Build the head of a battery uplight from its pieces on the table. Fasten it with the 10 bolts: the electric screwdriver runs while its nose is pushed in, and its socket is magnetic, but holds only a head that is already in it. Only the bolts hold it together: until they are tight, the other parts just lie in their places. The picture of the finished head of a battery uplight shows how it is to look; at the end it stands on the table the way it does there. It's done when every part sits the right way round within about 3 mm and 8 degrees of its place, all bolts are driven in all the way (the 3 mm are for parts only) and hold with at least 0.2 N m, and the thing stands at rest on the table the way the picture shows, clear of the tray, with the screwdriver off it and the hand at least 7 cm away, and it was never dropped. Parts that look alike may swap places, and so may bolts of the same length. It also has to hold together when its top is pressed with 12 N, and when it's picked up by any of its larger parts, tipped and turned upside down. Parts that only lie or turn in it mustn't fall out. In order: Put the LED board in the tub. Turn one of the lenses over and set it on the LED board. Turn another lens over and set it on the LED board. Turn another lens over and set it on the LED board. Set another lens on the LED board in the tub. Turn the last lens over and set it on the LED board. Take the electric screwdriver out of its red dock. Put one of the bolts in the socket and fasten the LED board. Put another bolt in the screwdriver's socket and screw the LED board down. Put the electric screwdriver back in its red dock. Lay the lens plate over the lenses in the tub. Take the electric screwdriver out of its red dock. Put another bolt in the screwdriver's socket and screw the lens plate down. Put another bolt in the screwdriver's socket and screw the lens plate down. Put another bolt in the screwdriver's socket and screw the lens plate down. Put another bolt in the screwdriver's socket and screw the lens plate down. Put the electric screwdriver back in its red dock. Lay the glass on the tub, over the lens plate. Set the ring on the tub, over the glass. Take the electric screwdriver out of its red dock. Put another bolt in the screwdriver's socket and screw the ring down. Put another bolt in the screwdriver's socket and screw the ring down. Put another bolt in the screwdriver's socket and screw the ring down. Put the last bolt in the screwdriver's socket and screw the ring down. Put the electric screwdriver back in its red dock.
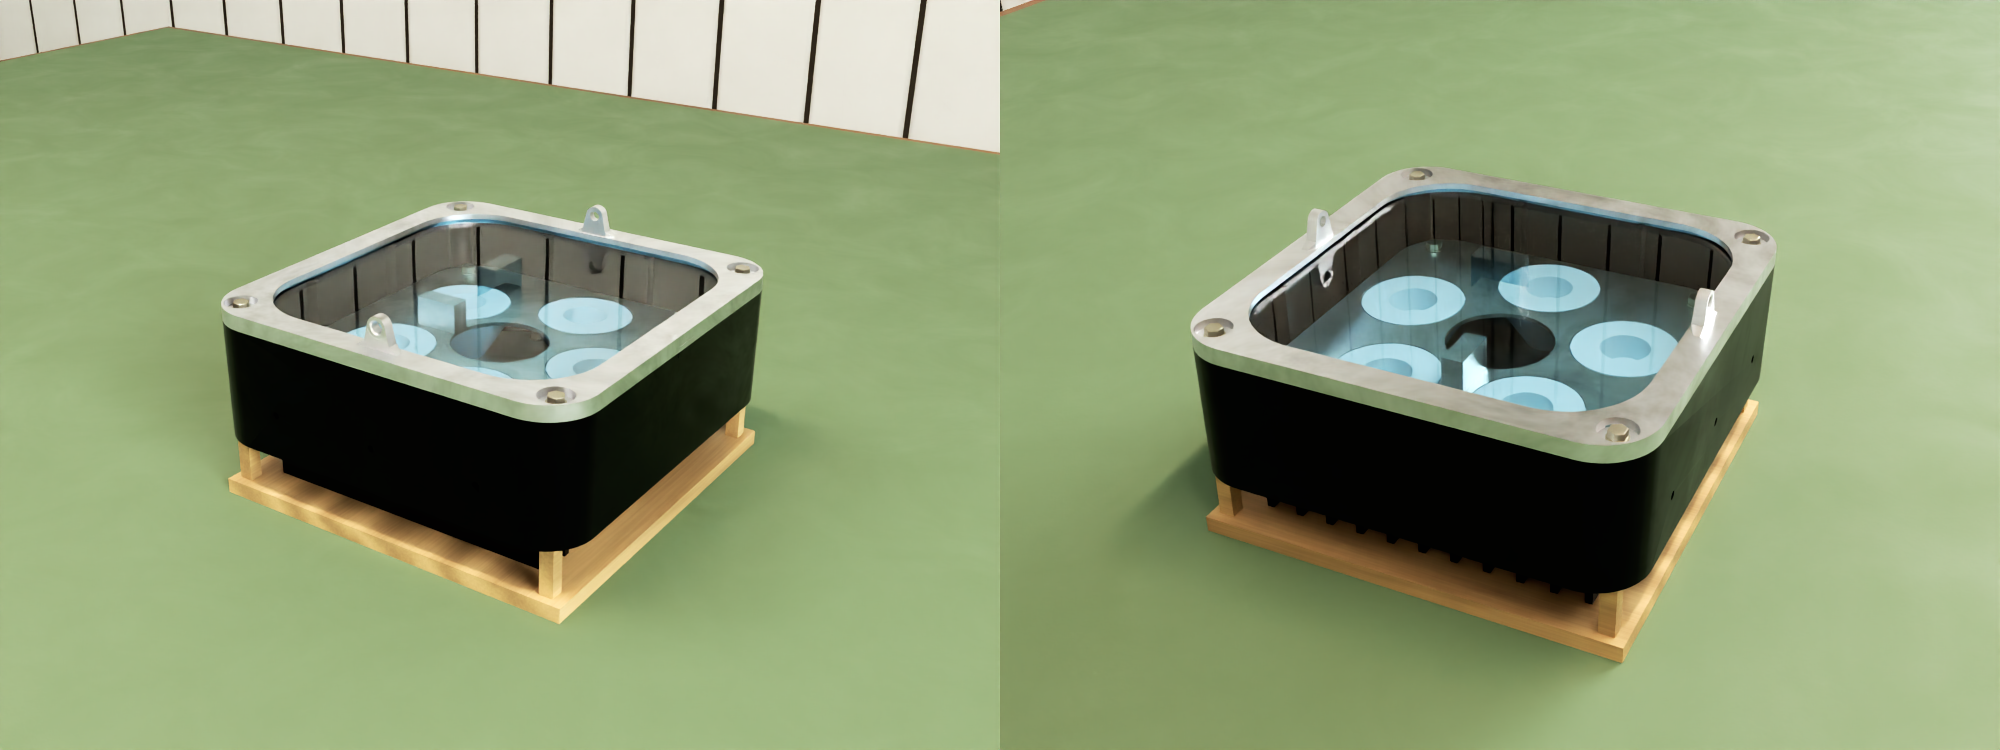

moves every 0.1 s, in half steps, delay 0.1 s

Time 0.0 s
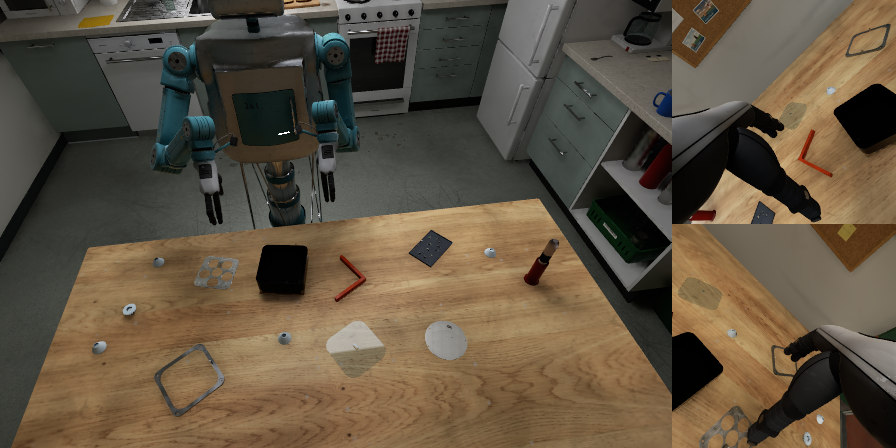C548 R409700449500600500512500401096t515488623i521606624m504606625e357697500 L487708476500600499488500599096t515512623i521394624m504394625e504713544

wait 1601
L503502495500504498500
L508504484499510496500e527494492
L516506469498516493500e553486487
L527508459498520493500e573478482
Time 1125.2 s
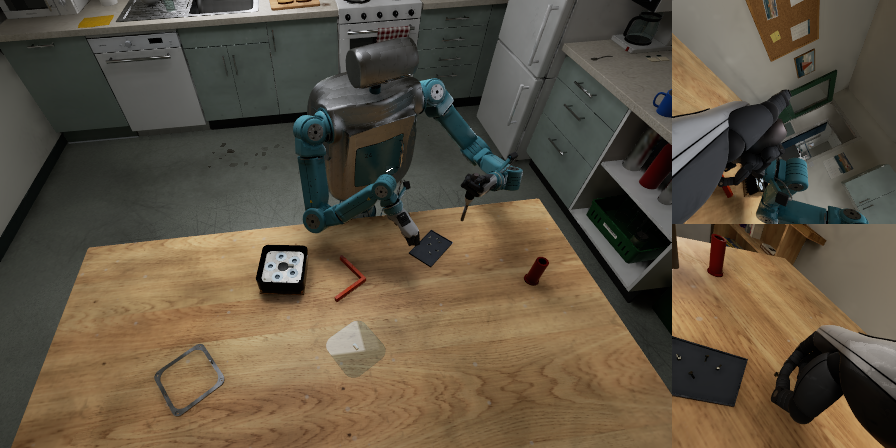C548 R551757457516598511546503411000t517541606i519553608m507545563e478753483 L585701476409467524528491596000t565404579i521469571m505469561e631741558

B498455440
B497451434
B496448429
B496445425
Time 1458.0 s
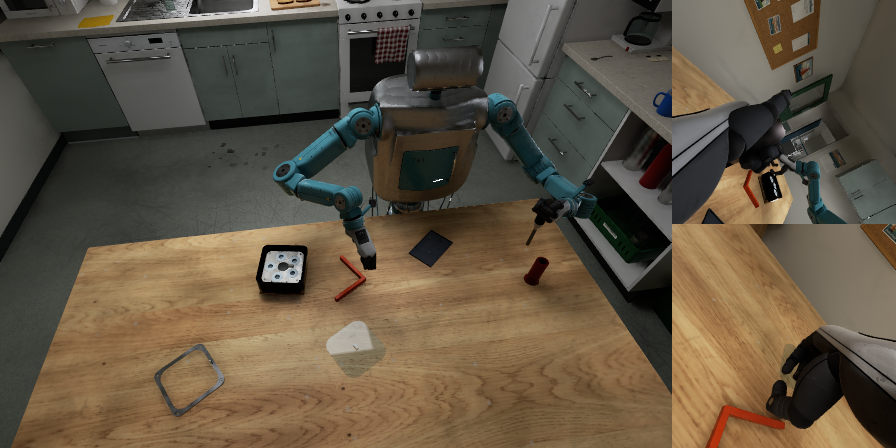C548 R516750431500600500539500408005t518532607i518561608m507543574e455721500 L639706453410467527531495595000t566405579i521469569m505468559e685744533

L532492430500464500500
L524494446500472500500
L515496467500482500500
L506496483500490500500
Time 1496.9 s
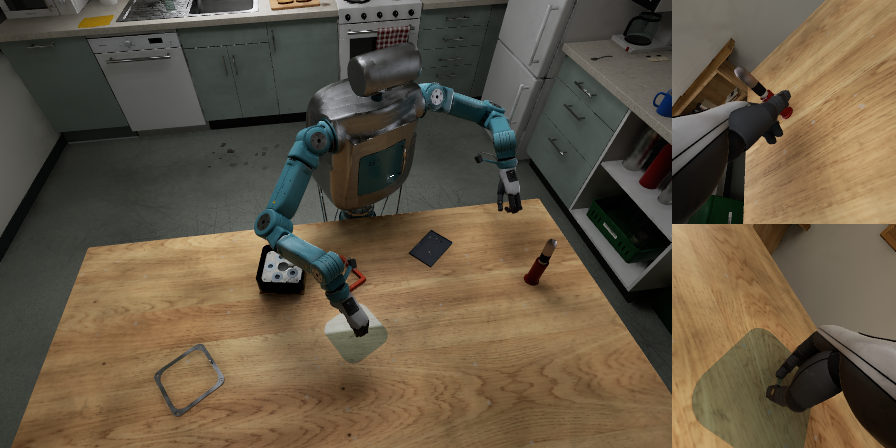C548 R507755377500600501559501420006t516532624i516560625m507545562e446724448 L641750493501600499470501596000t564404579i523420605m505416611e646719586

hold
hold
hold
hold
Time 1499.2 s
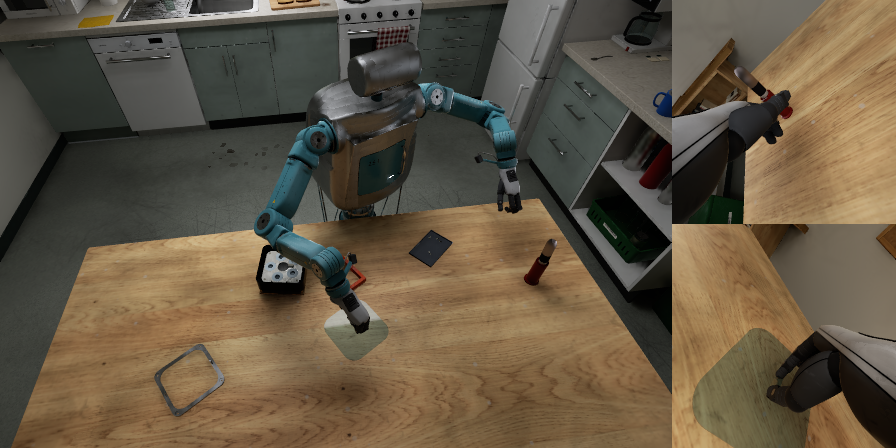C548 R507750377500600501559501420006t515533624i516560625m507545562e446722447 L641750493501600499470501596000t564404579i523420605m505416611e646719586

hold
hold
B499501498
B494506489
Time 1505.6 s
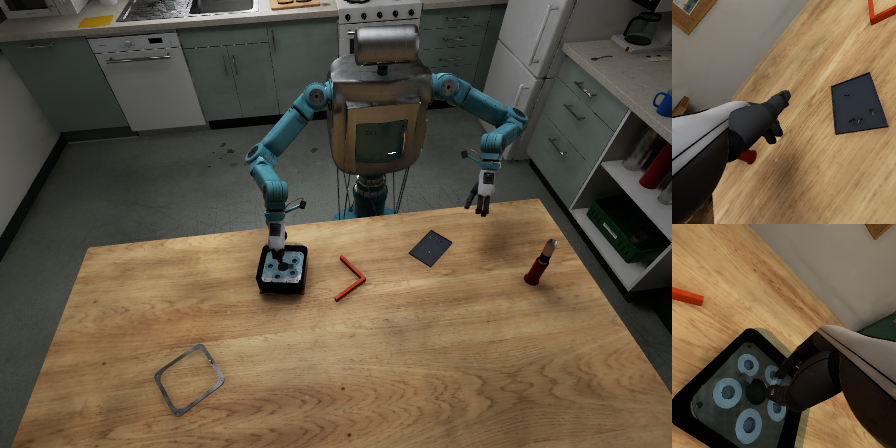C548 R447757445497600501494500400006t516533624i516561625m507545562e425726535 L619750491500600499514501599000t564404579i523420605m505416611e664719574

hold
hold
hold
hold
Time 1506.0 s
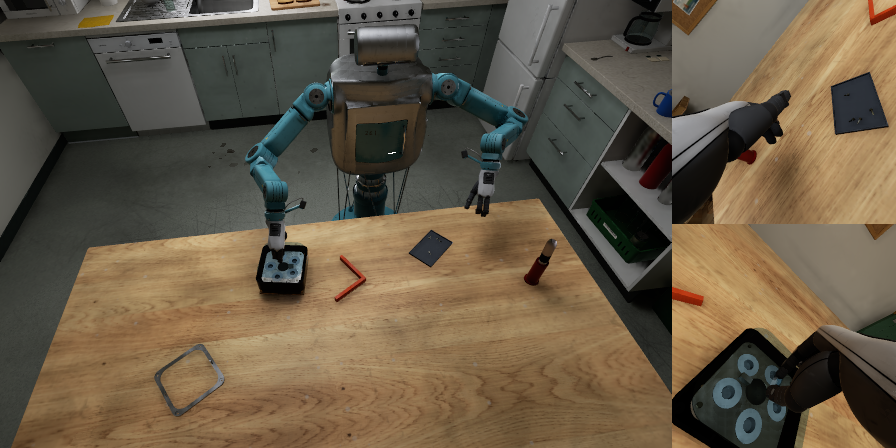C548 R447757445497600501494500400006t516533624i516560625m507545562e425726535 L619750491500600499514501599000t564404579i523420605m505416611e664719574

hold
hold
Rt500509497
hold
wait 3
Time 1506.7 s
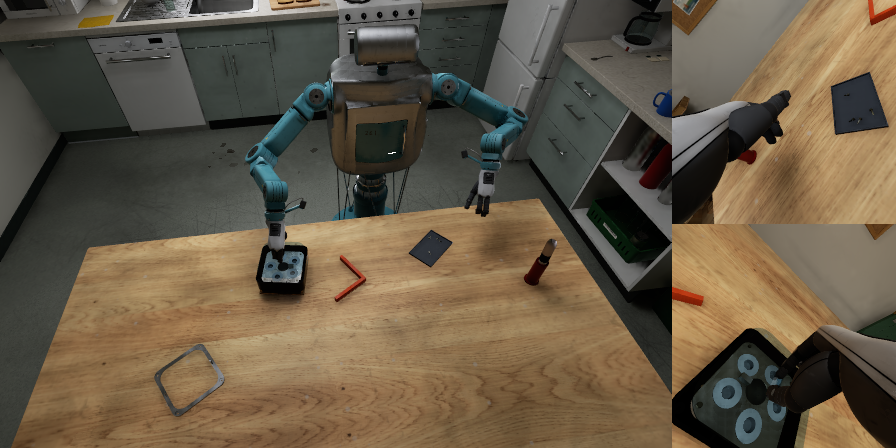C548 R447757445497600501494500400006t516533624i516560625m507545562e425726535 L619750491500600499514501599000t564404579i523420605m505416611e664719574

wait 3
R500500500
R500502500
R502508500
R502514500502502500500
R500516500
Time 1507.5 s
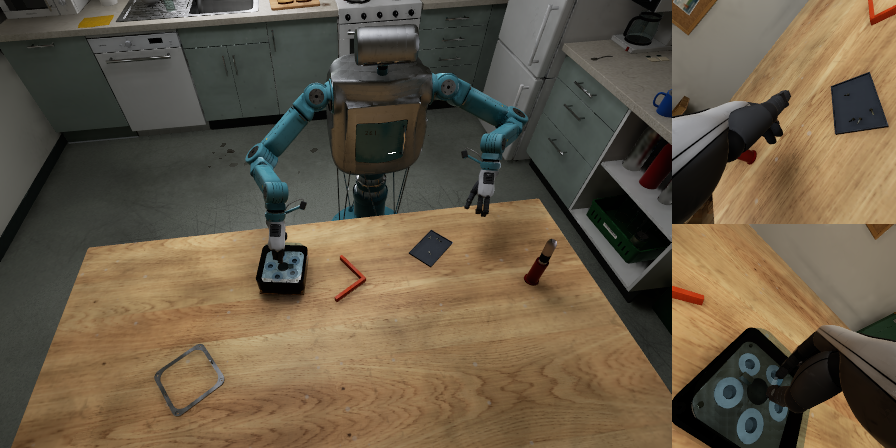C548 R447758445497600501494501400006t516533624i516560625m507545562e425727535 L619750491500600499514501599000t564404579i523420605m505416611e664719574

R500514500
R502512500
R502508500
R500506500
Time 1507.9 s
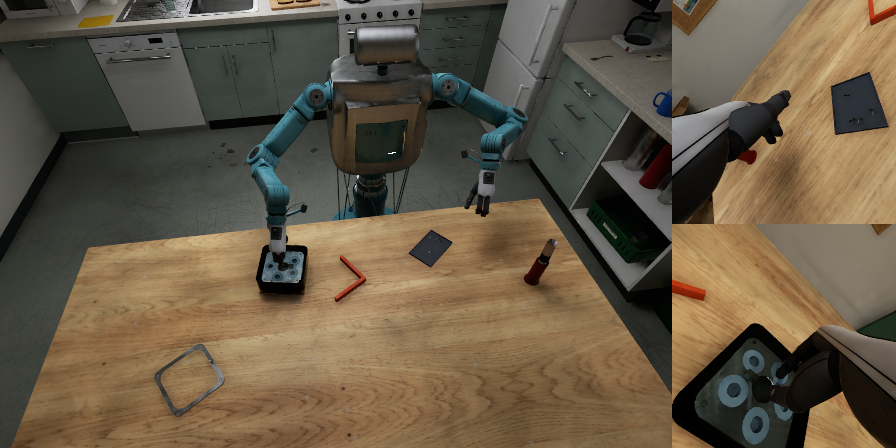C548 R448762445497600502493501400006t516533624i516560625m507545562e426728535 L619750491500600499514501599000t564404579i523420605m505416611e664719574

hold
hold
hold
hold
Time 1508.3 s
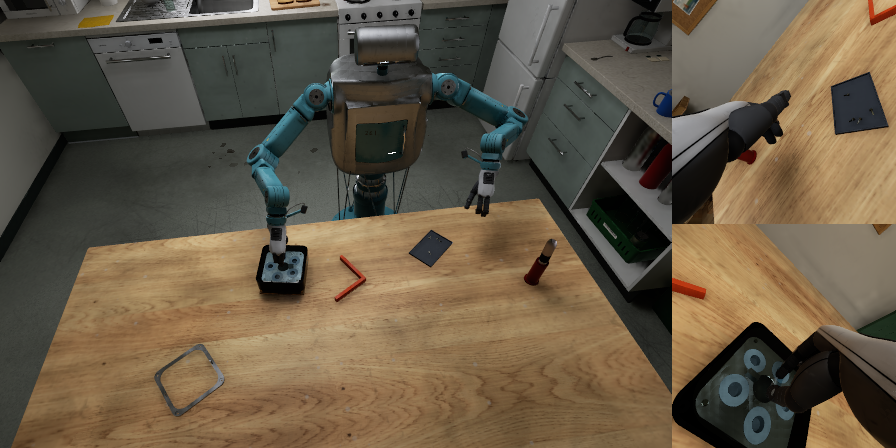C548 R447762445497600501493501400006t516532624i516560625m507545562e426728535 L619750491500600499514501599000t564404579i523420605m505416611e664719574

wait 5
Rt500509498
hold
hold
hold
hold
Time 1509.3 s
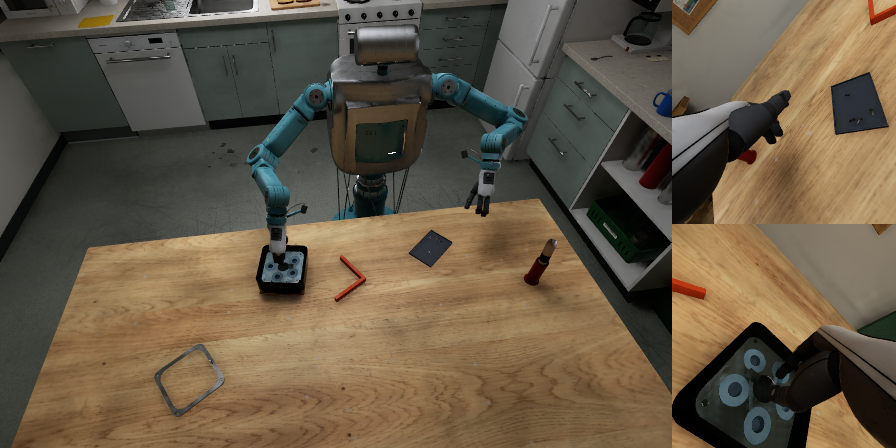C548 R447762445497600502493501400006t515532624i516560625m507545562e426728535 L619750491500600499514501599000t564404579i523420605m505416611e664719574

hold
hold
Rt501509497
hold
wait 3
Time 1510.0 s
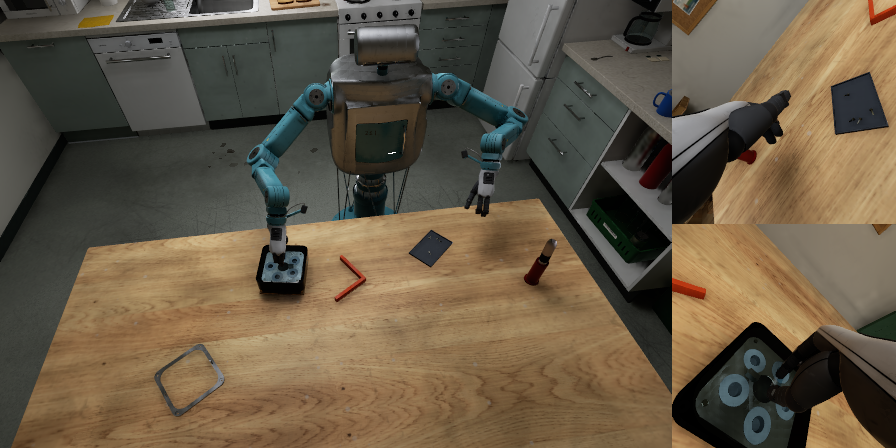C548 R447762445497600501493501400006t515532624i516560625m507545562e426728535 L619750491500600499514501599000t564404579i523420605m505416611e664719574

hold
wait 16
R500500500t501505499i501495499
Rt500499500i500499500
Ri500501500
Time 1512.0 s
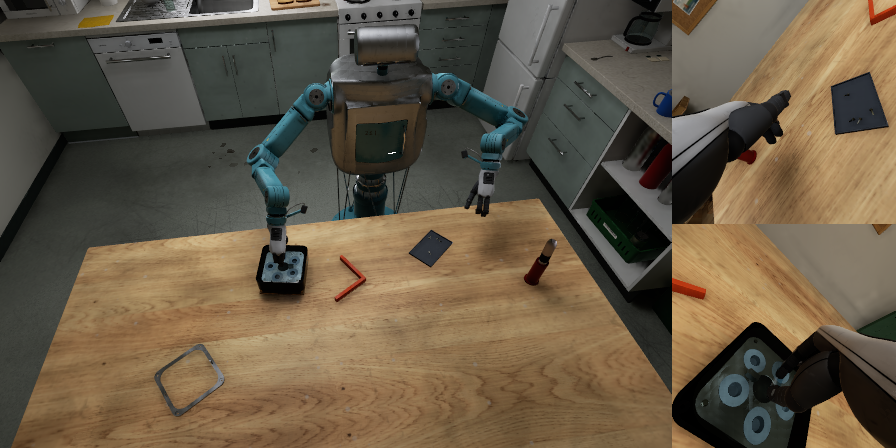C548 R447762445497600501493501400006t516532624i516561625m507545562e426728535 L619750491500600499514501599000t564404579i523420605m505416611e664719574

Rt500499500i500502500
Rt500498500i500502500
Rt500498500i500503500
Rt500497500
Rt500497500i500503500m500499505
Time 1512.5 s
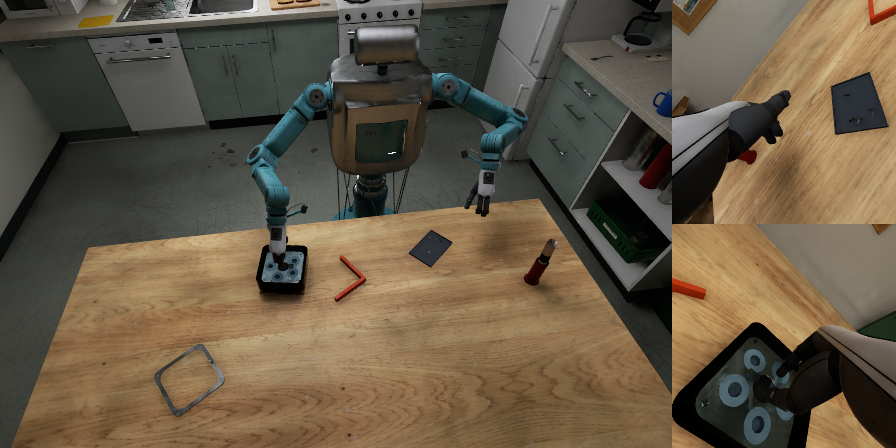C548 R447762445497600501493501400011t515529624i516564625m507545562e426728535 L619750491500600499514501599000t564404579i523420605m505416611e664719574

Rt500497500i499503500m500499506
Rm499500506
Rm499500506
Ri500501500m500500502
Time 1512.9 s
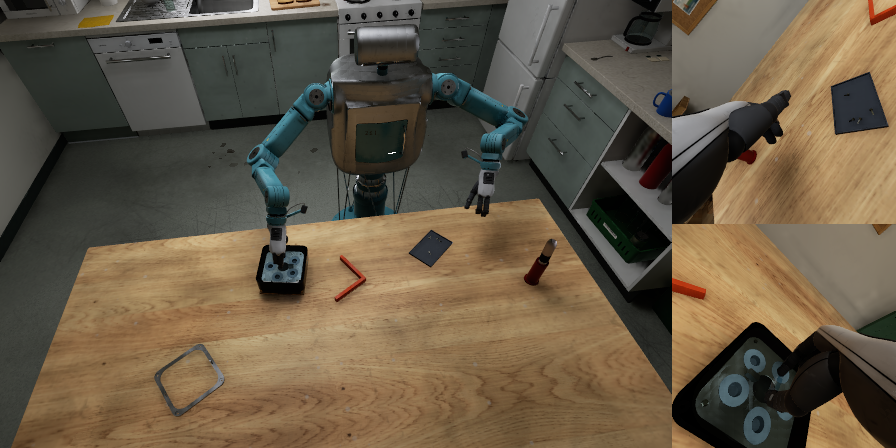C548 R447762445497600501493501400015t515526624i515568625m506544569e426728535 L619750491500600499514501599000t564404579i523420605m505416611e664719574

Rm500500502
Rm500500502
hold
Rm500500502
Rm500500502
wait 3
R500496500
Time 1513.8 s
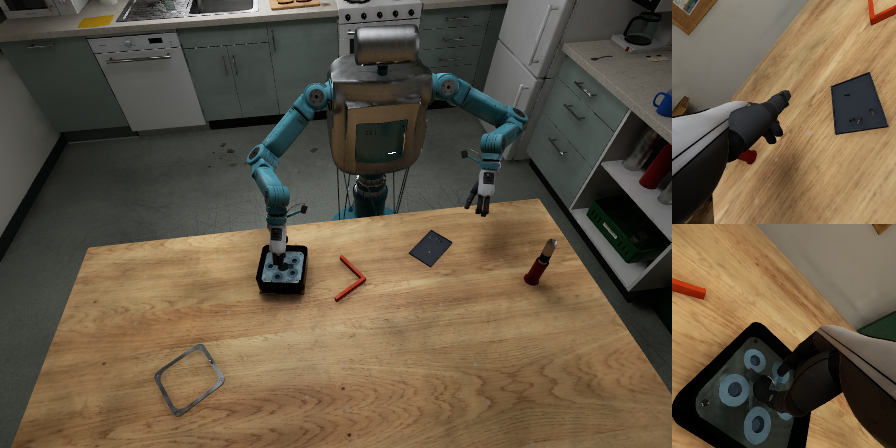C548 R447762445497600501493501400016t515526624i515569625m506544574e426728535 L619750491500600499514501599000t564404579i523420605m505416611e664719574

R500492500
R500484500
R502474500
R500462502
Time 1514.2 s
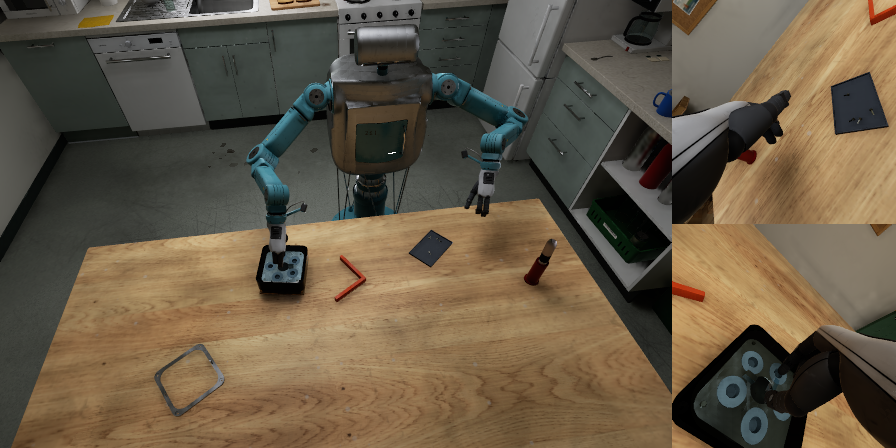C548 R448760445497600501493501400016t515526624i515569625m506544574e426728535 L619750491500600499514501599000t564404579i523420605m505416611e664719574

R498454501
R498460501
R500472500
R500484498
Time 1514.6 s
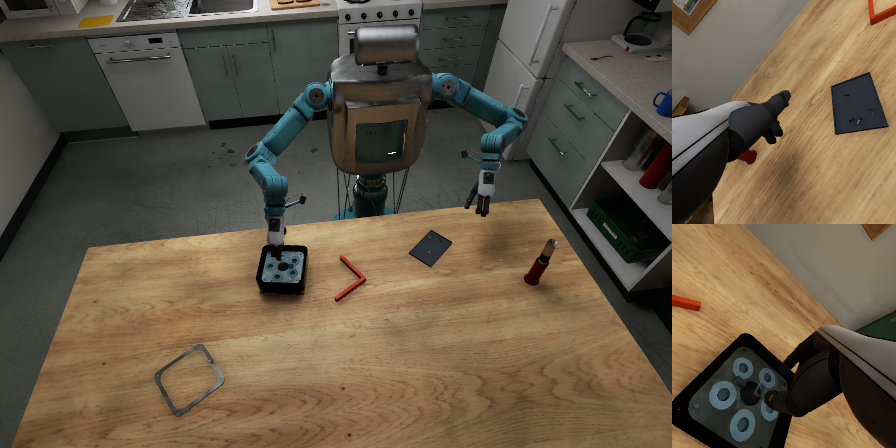C548 R447751445497600501493501400016t515526624i515569625m506544574e425725533 L619750491500600499514501599000t564404579i523420605m505416611e664719574

hold
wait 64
Ri500499500
Rt501507495i500497501
Rt504518481i500490501
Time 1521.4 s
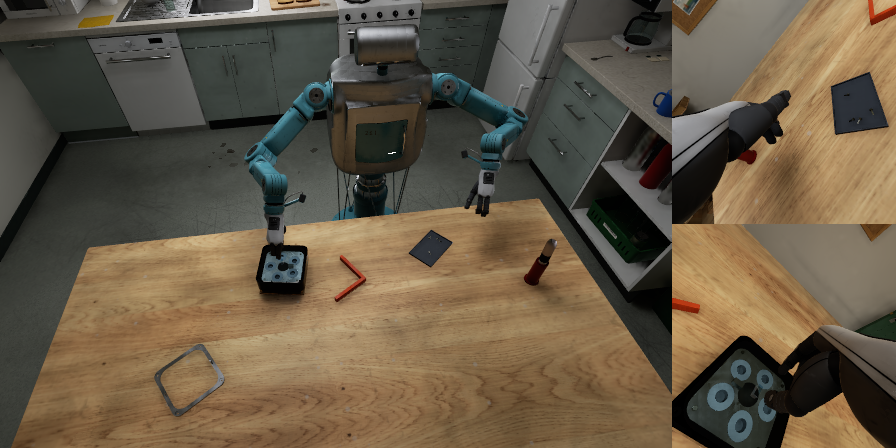C548 R447750445497600501493501400015t515526624i515568625m506544574e425724532 L619750491500600499514501599000t564404579i523420605m505416611e664719574

Rt505518467i501484500
Rt504510467i502483498
Rt502501477
Rt501499488
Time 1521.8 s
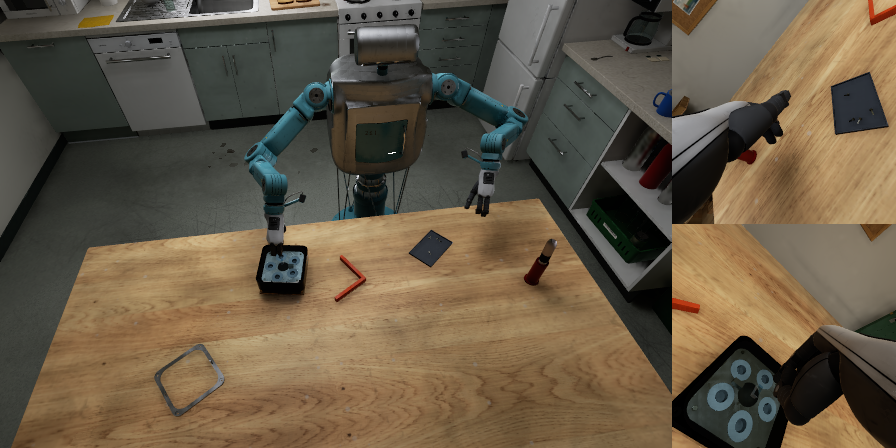C548 R447750445497600501493501400000t521546590i517551625m506544574e425724532 L619750491500600499514501599000t564404579i523420605m505416611e664719574

hold
Rt500500497i500499500
hold
Rt500499499
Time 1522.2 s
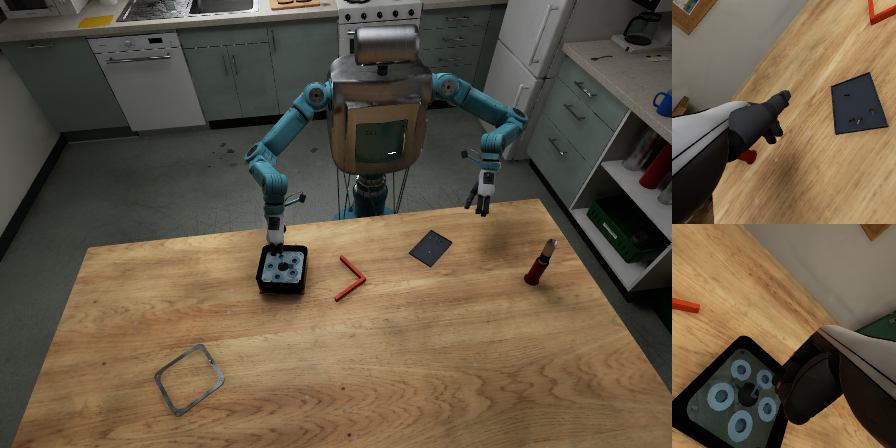C548 R447750445497600501493501400000t521545581i517549625m506544574e425724532 L619750491500600499514501599000t564404579i523420605m505416611e664719574

B502496500
B505490500
B508482500
B511474500
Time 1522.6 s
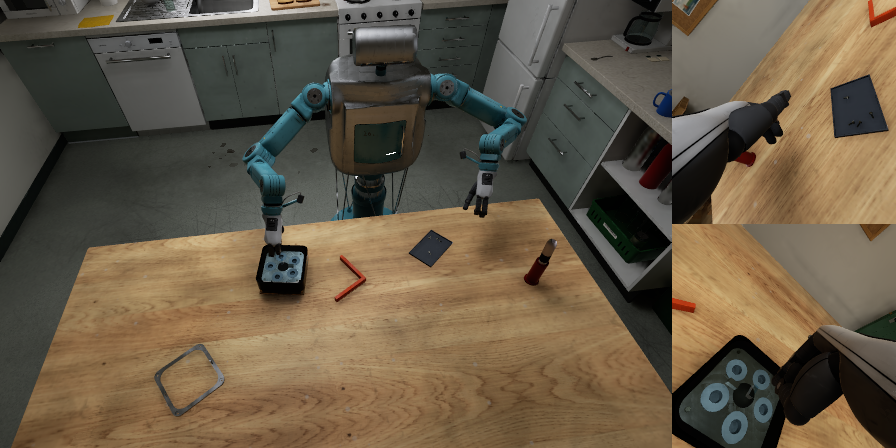C548 R445750444497600501493501400000t521544581i517548625m506544574e423724531 L617750490500600499514501599000t564404579i523420605m505416611e662719572

B514466500
B517460500
B520455500
B522450500
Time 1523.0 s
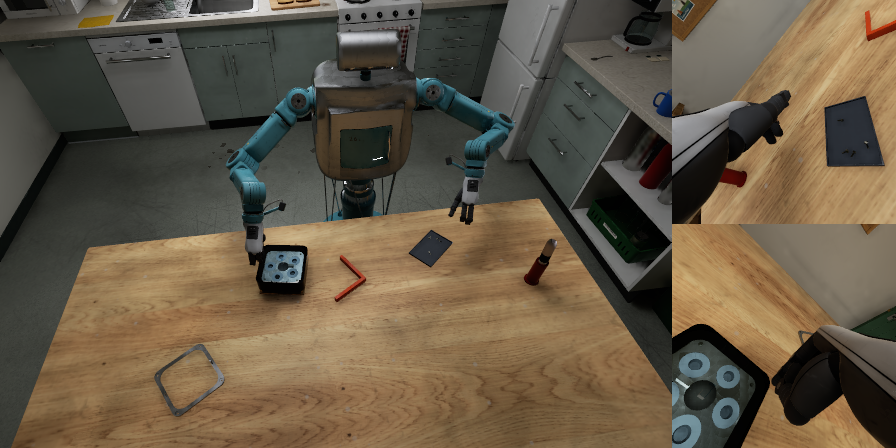C548 R430750435497600501493501400000t521544581i517548625m506544574e410724524 L601750481500600499514501599000t564404579i523420605m505416611e649719565

B524445500
B526442500
B527440500
B527439500
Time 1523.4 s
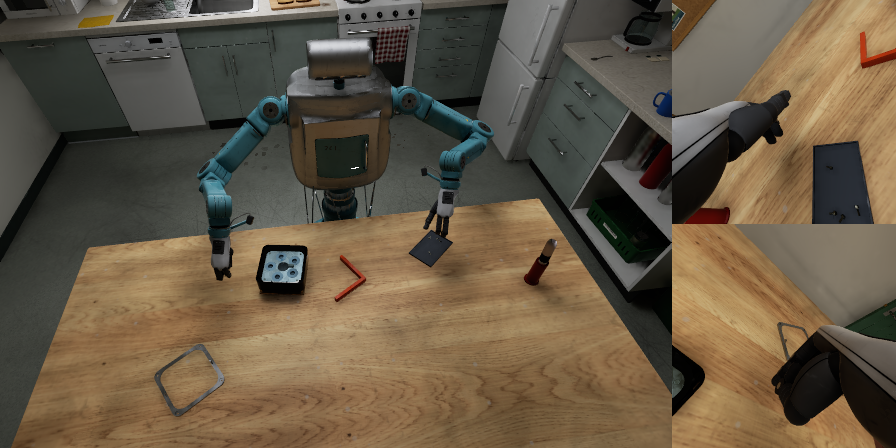C548 R406750421497600501493501400000t521544581i517548625m506544574e387724510 L578750467500600499514501599000t564404579i523420605m505416611e626719551

B527438500
B526438500
B526440501
B525443501
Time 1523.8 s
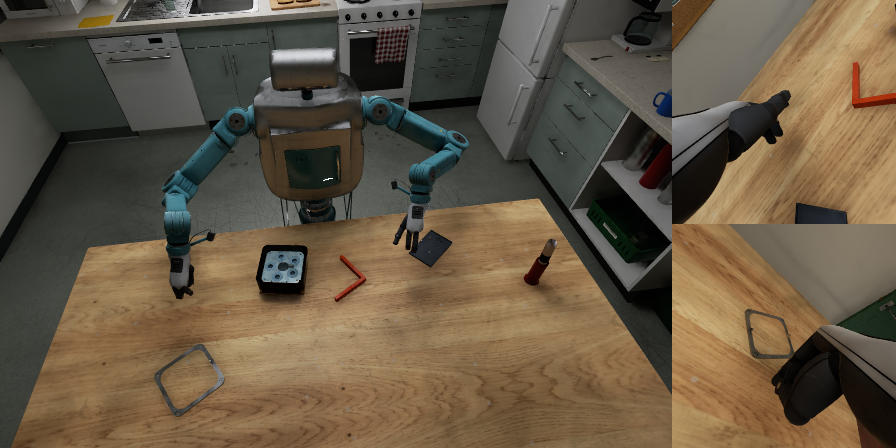C548 R379750406497600502493501400000t521544581i517548625m506544574e360724495 L551750452500600499514501599000t564404579i523420605m505416611e599719536

B523447500
B521451500
B519456500
B517462500
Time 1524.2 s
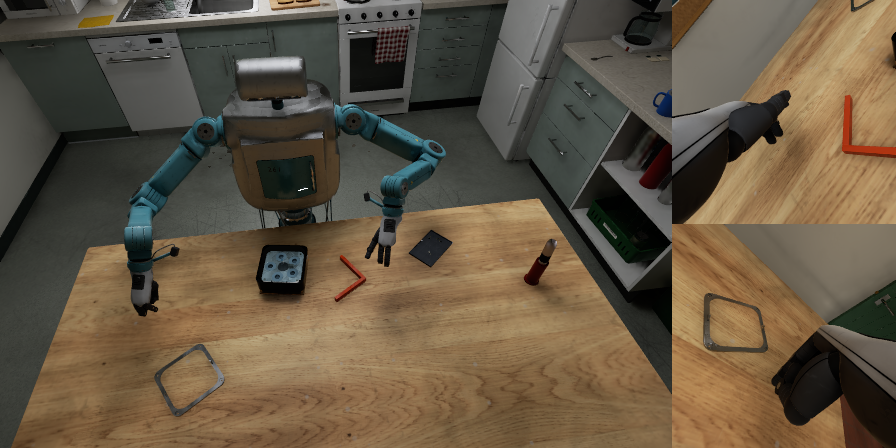C548 R357750393497600502493501400000t521544581i517548625m506544574e337724481 L529750439500600499514501599000t564404579i523420605m505416611e576719523

B514469500
B511476500
B507483500
B504491500
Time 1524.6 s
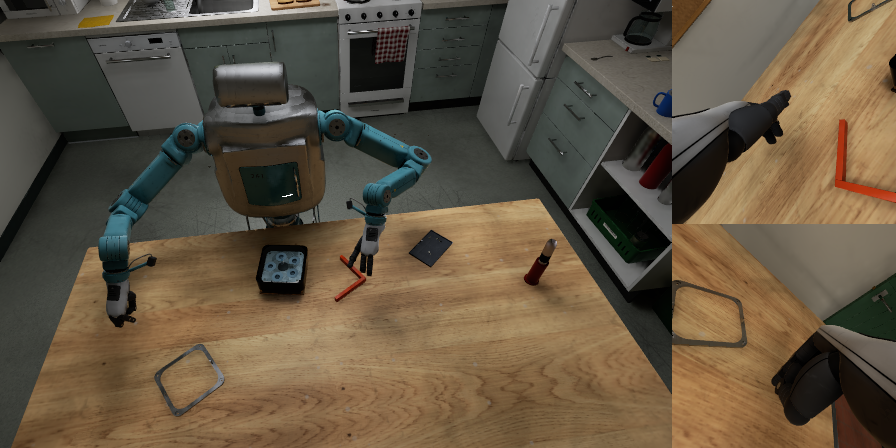C548 R345750385497600502493501400000t521544581i517548625m506544574e324724473 L517750432500600499514501599000t564404579i523420605m505416611e563719515

hold
hold
hold
hold
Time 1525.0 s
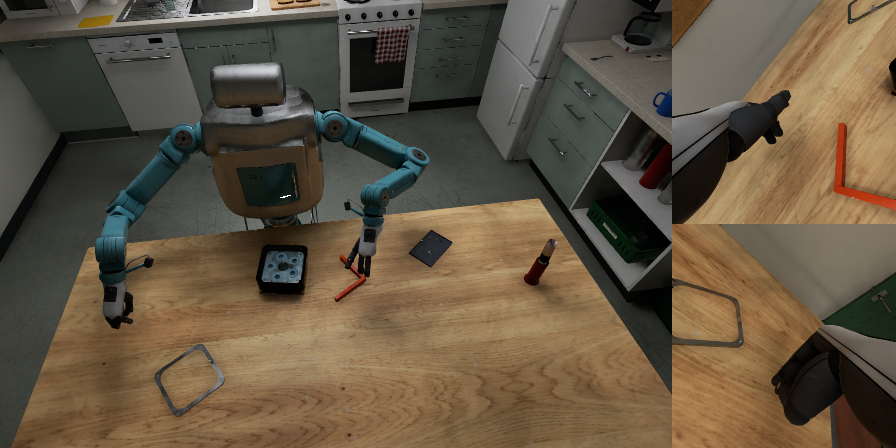C548 R344750385497600501493501400000t521544581i517548625m506544574e322724472 L516750431500600499514501599000t564404579i523420605m505416611e561719513

hold
hold
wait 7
R505504497498502500500
R511508488496506499500
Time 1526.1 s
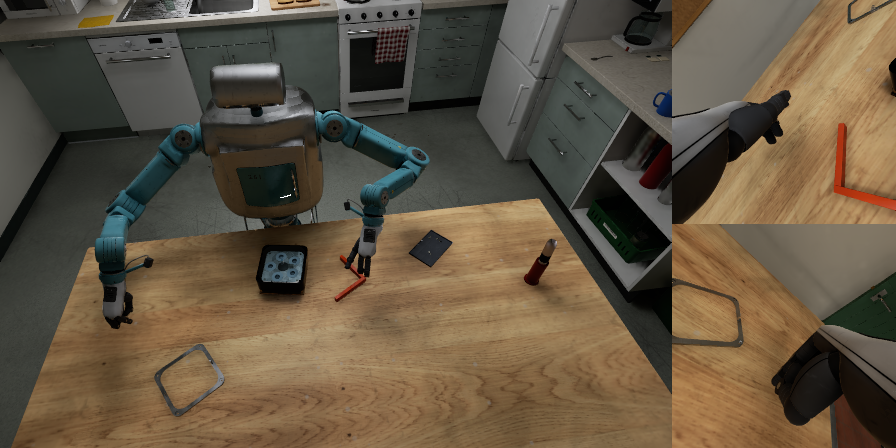C548 R344750385497600501493501400000t521544581i517548625m506544574e322724472 L516750431500600499514501599000t564404579i523420605m505416611e561719513

R524518477494512500500
R536528464489520501500
R547538454485526500500
R552542449485530500500
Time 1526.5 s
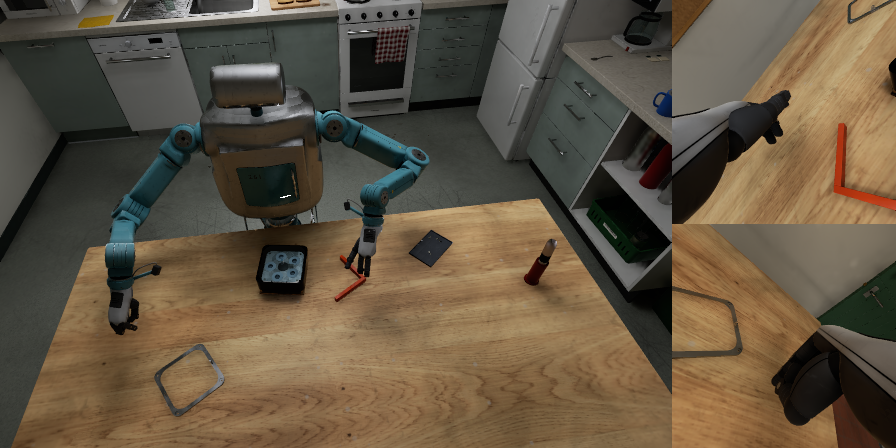C548 R349754380497600497484496401000t521544581i517548625m506544574e327727469 L516750431500600499514501599000t564404579i523420605m505416611e561719513

R555544448483530502500
R555544446483530504500
R553544446484530504500
R551540447484528506500
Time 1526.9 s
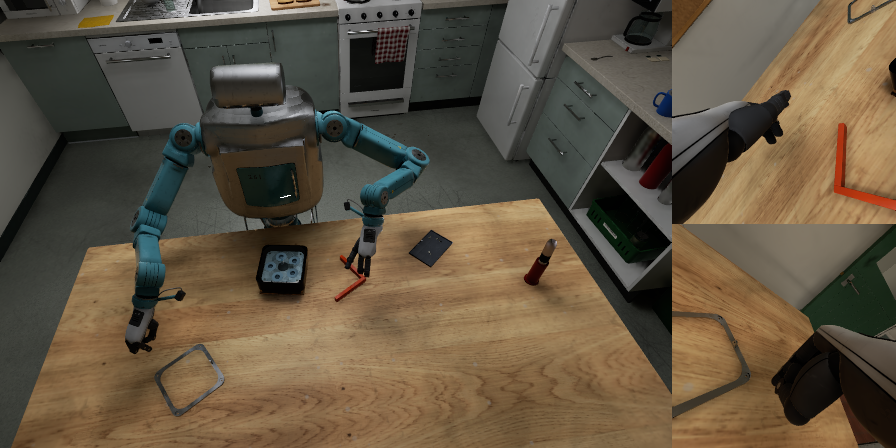C548 R360763368494599487463485408000t521544581i517548625m506544574e342733462 L516750431500600499514501599000t564404579i523420605m505416611e561719513

R544534458486522507500
R532524473491516504500
R516514486493508502500
hold
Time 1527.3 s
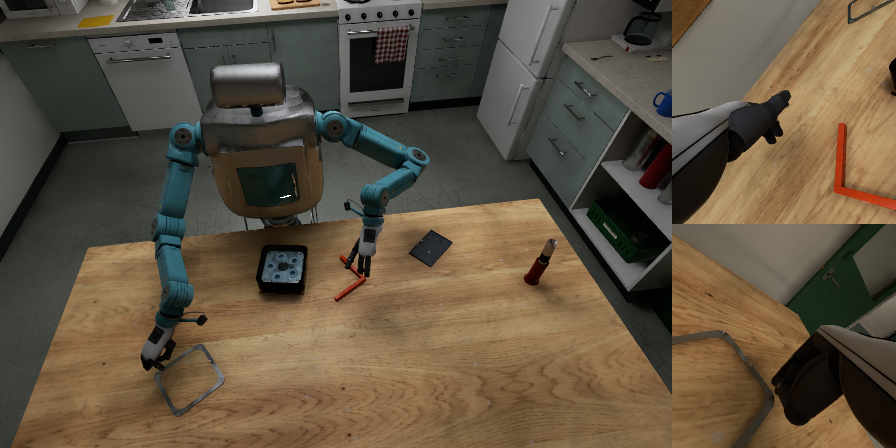C548 R369770359488597480448476418000t521544581i517548625m506544574e358734456 L516750431500600499514501599000t564404579i523420605m505416611e561719513

hold
R500500500500502500500
hold
R500500500500500500500
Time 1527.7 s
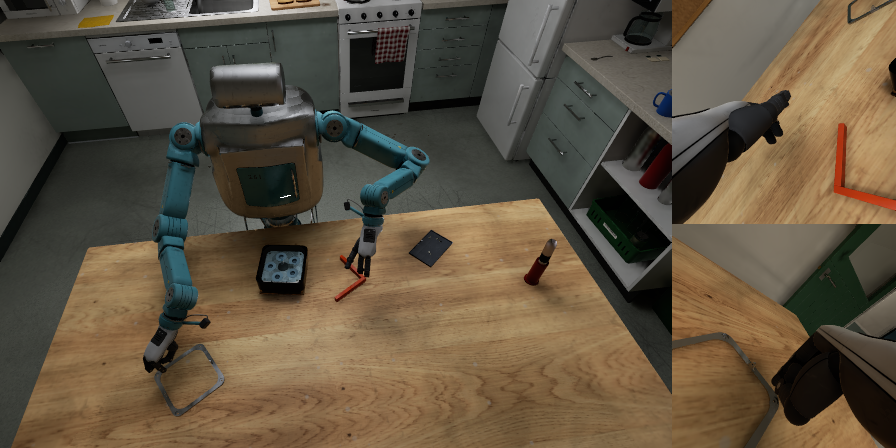C548 R370771358487597478448475419000t521544581i517548625m506544574e360734455 L516750431500600499514501599000t564404579i523420605m505416611e561719513

R500500500
hold
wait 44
R500508500
R500516500
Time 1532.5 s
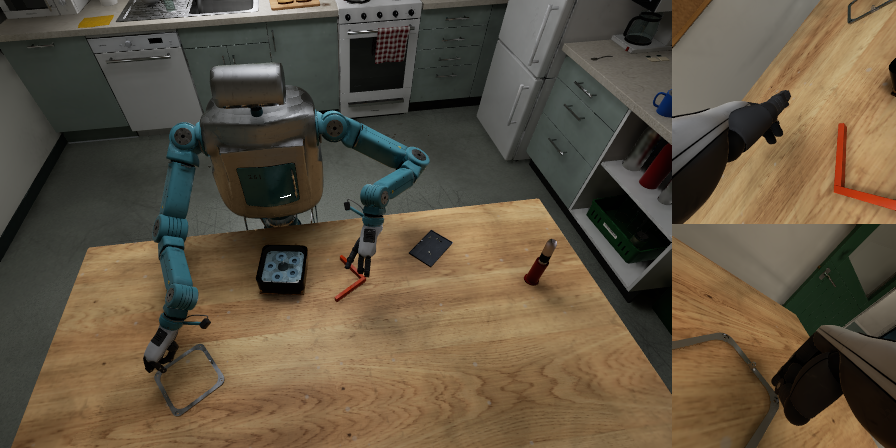C548 R370771358487597478448475419000t521544581i517548625m506544574e360734455 L516750431500600499514501599000t564404579i523420605m505416611e561719513

R502526500
R502532500
R502534500
R500530500
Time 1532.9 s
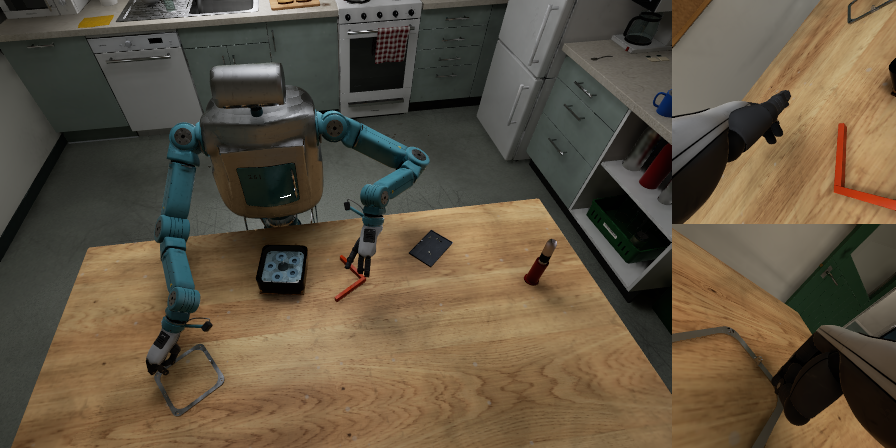C548 R370776358487597479447475419000t521544581i517548625m506544574e361735456 L516750431500600499514501599000t564404579i523420605m505416611e561719513

R500524500
R500518500
R500510500
R502506500
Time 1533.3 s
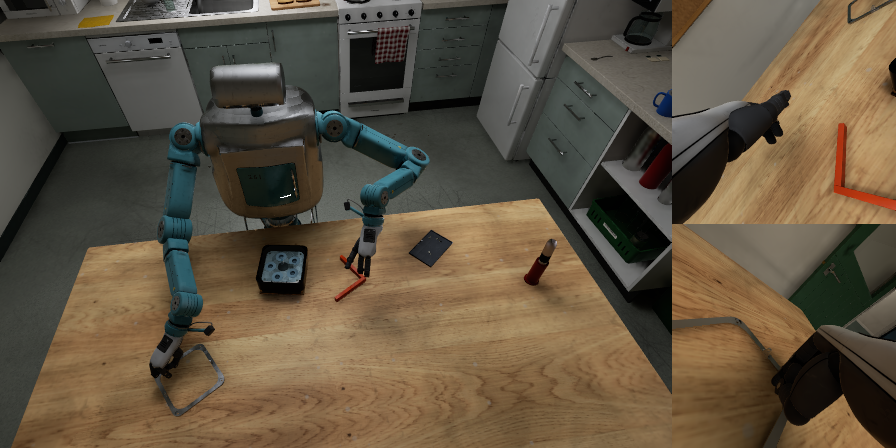C548 R370781358487597478447475419000t521544581i517548625m506544574e363735456 L516750431500600499514501599000t564404579i523420605m505416611e561719513

hold
hold
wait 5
R498502500
R498504500
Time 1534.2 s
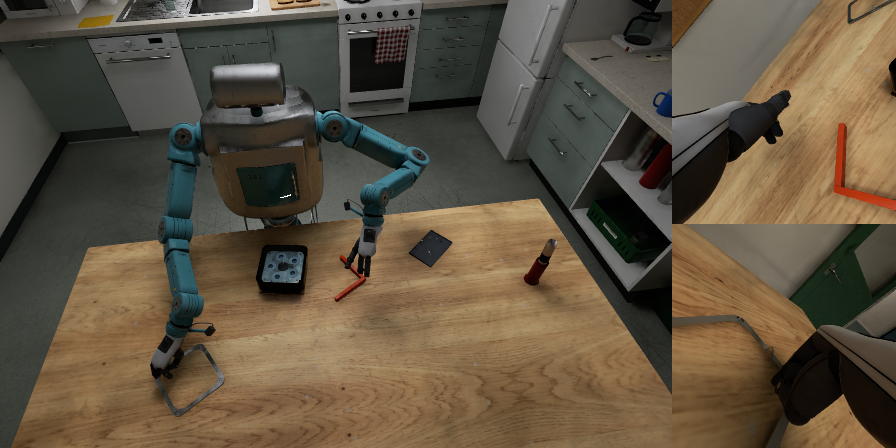C548 R371782358487597478448475419000t521544581i517548625m506544574e363736456 L516750431500600499514501599000t564404579i523420605m505416611e561719513

R500504502
R500506502i500499500
R495508503
R488510505i500499500
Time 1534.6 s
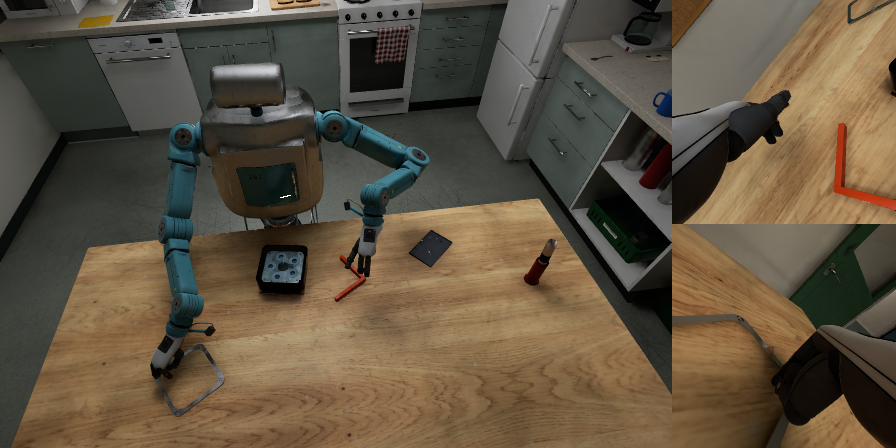C548 R370783358487597478448474419000t521544581i517548625m506544574e363736456 L516750431500600499514501599000t564404579i523420605m505416611e561719513

R479510509
R472512513
R468512521i500501500
R467512531
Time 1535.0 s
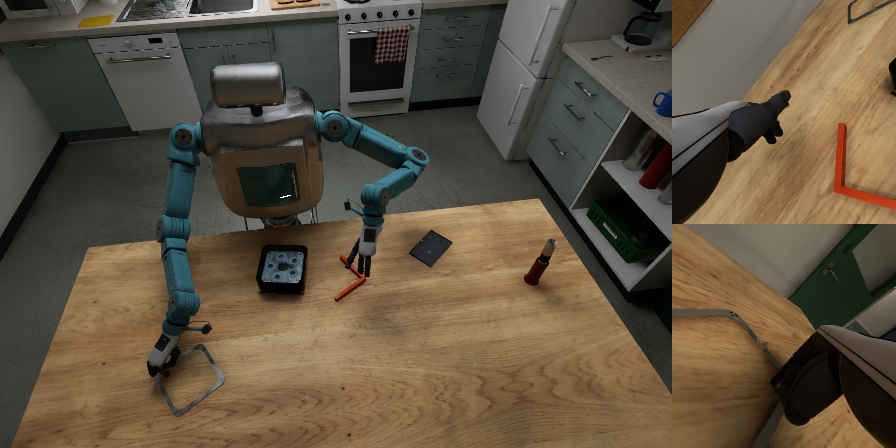C548 R367783359487597477448474419000t521544581i517546624m506544574e360737458 L516750431500600499514501599000t564404579i523420605m505416611e561719514

R464512542i500502501
R462512552i500499500
R460510558i500499500
R462510558i500499500
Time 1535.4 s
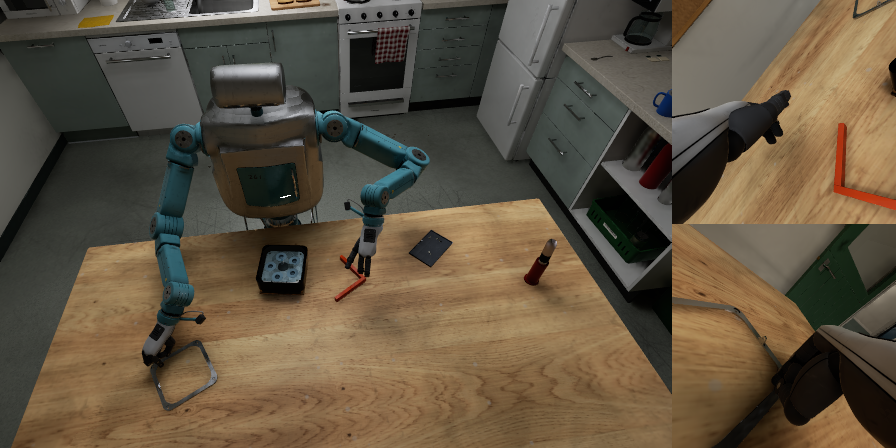C548 R360783368487596477448474419000t521544581i517549625m506544574e351741465 L516750431500600499514501599000t564404579i523420605m505416611e561719514

R464510559
R464508561i500499499
R464508561
R464508559i499499500
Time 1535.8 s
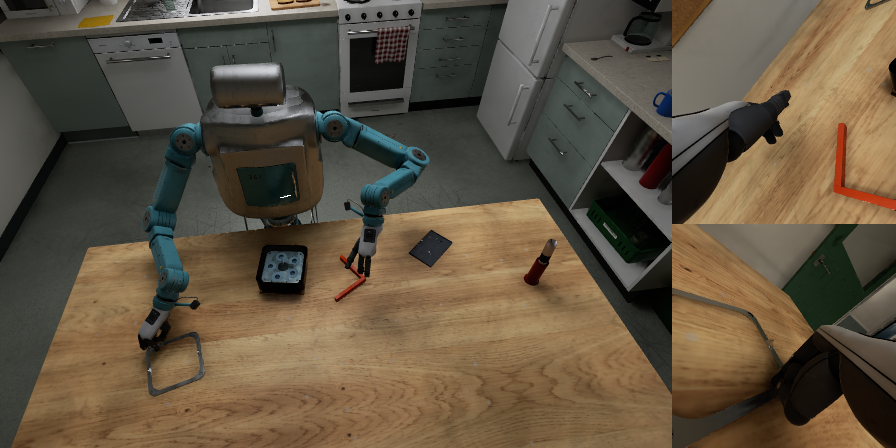C548 R353783381487596477448474419000t521544581i518548624m506544574e340745476 L516750431500600499514501599000t564404579i523420605m505416611e561719514

R466508559i499500500
R464510559i499501500
R464510559
R464510559
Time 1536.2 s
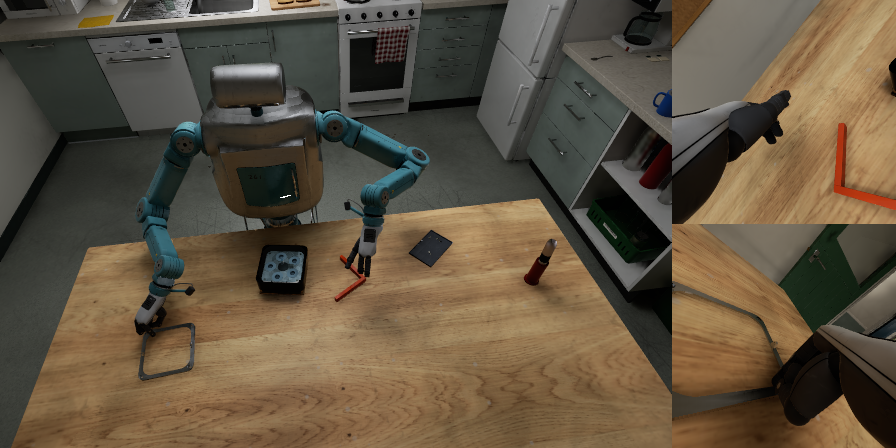C548 R347783393487596477448473419000t521544581i517549625m506544574e331745486 L516750431500600499514501599000t564404579i523420605m505416611e561719514

R464510559
R464508559i500496499
R466508561i501495499
R466508559
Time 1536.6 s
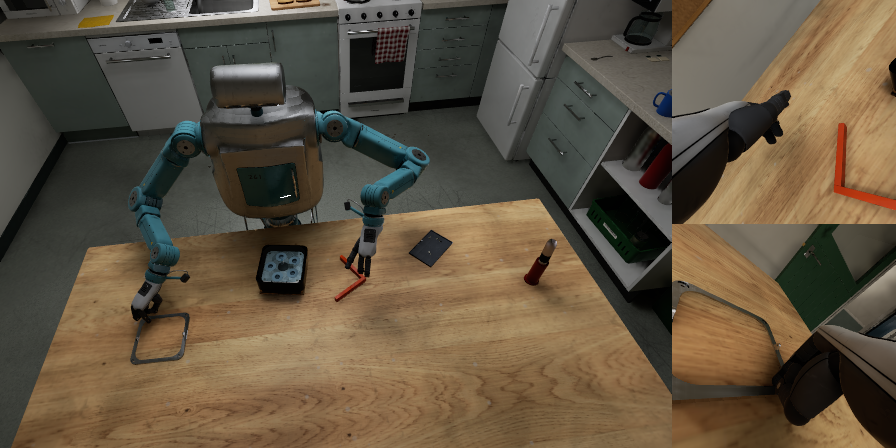C548 R340783405487596477448474419000t521544581i517549625m506544574e322742497 L516750431500600499514501599000t564404579i523420605m505416611e561719514

R467508558i500497499
R467508558
R471508550
R478508536
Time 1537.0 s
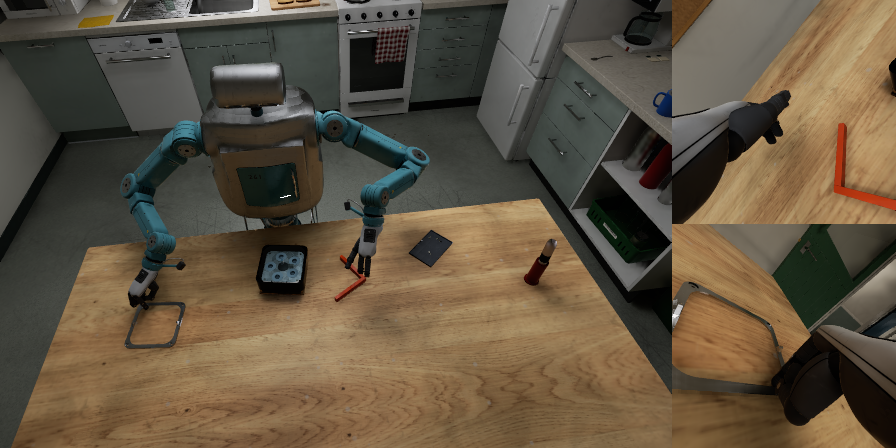C548 R333783417487596477448474419000t521544581i517548625m506544574e314736508 L516750431500600499514501599000t564404579i523420605m505416611e561719514

R486508521
hold
R497508505
Ri500499500
